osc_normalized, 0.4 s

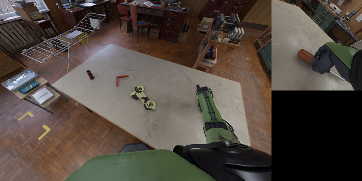R 420 -595 783, 0 0 -100, -29 -96 0, 29, tips 15 28 124, 24 72 125, 6 72 125, -10 42 57. Base. Head -5 54. Camera 123 -7 1481, 59 -5 -81, -9 -100 0

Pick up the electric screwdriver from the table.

[0.006, -0.002, 0.009, 0.000, 0.000, 0.000, 0.71, -0.006, 0.007, -0.003, 0.000, 0.000, 0.000, 0.000, 0.000, 0.000, 0.000, 0.007, -0.007, 0.000, 0.000, 0.000, 0.000, 0.000]
